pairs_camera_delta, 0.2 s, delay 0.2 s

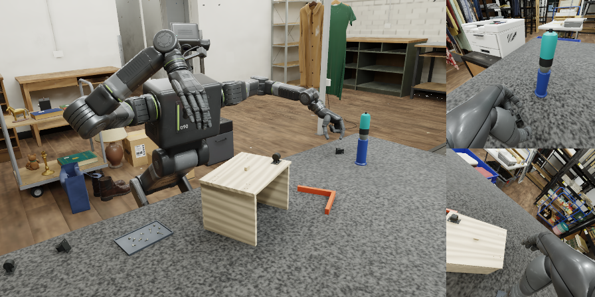R -77 -82 966, 4 93 36, 57 27 -77, 96, tips 15 -12 123, 21 106 124, 4 106 125, -13 107 122, -28 104 102. L 495 -53 1537, -3 98 -19, -99 -1 13, 26, tips 15 -19 124, 15 -75 125, 7 -44 75, -10 -40 66, -21 -39 59. Base. Camera 600, -4 -93 -35

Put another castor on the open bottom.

R: position x=+0 y=-2 z=+0 rotation rx=+0.0 ry=+0.0 rz=-0.1 | L: position x=+30 y=+12 z=+47 rotation rx=-2.9 ry=-9.2 rz=-3.6 grip=+1 thumb thumb_x=+0 thumb_y=+0 thumb_z=+0 index index_x=+0 index_y=-1 index_z=+0 middle middle_x=+0 middle_y=+0 middle_z=+0 ring ring_x=+0 ring_y=+0 ring_z=+0 little little_x=+0 little_y=+0 little_z=+0 | base forward=+0 left=+0 turn_left=+0.0
